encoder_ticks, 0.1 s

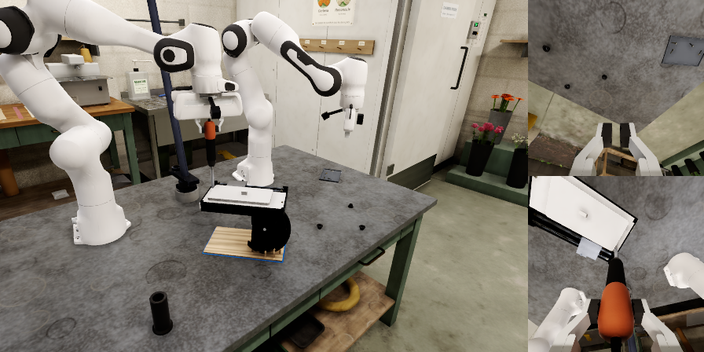R joints 54 -30 -4 139 -3 70 -109, 323 -64 392, 2 -1 -100, -34 -94 0, 34. L joints -45 -26 24 148 12 57 4, 434 501 300, 0 0 -100, -57 82 0, 9. Camera 1133 -550 649, -69 60 -41, 65 76 2
2663,1712,1997,3631,2010,2840,810,34,1533,1753,2317,3732,2188,2692,2099,9

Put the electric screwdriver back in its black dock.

2663,1710,1996,3631,2013,2843,809,24,1533,1753,2317,3732,2188,2692,2099,9
